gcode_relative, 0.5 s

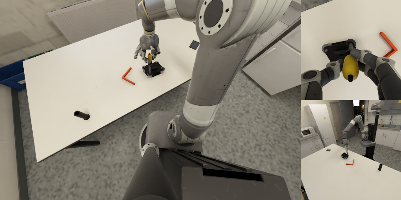R 533 215 214, 2 0 -100, -26 96 0, 20, tips 0 -24 175, 30 7 177, 0 20 177, -30 94 177. Base. Head 5 68. Camera -4 161 757, 37 3 -93, 9 -100 0

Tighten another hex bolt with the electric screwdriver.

G91 G1 X0.0 Y0.0 Z0.0 A0.0 B0.0 C0.0 S5.8
M100 (index) 0.0 0.7 1.2
